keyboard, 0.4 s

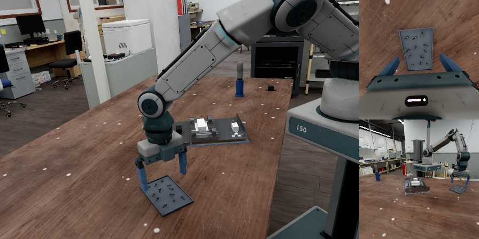R -75 440 619, 0 100 0, 85 0 52, 110. Base. Camera 497, -3 40 92, 100 7 0

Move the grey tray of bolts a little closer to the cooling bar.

> d1 f8 s2
